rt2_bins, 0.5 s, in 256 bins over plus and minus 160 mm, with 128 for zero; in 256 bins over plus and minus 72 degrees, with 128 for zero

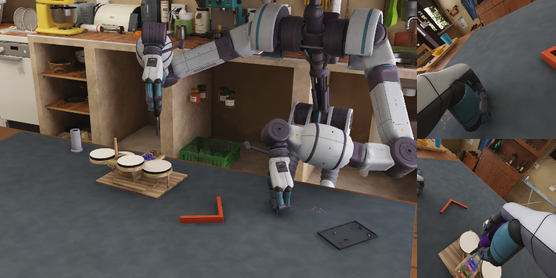R 641 -398 1038, -3 1 -100, 94 34 -2, 25, tips 23 35 153, 33 80 155, 9 81 154. L 687 69 761, 4 -1 -100, -78 -63 -3, 0, tips 24 -50 133, 28 -66 135, 9 -55 85. Base. Camera 2017 472 1547, -84 -41 -37, -44 90 0

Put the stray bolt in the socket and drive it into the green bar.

0 128 128 128 128 128 128 234 128 128 128 128 128 128 128 128 128 127 128 133 128 128 128 255 128 128 128 128 128 128 128 128 128 128 128 128
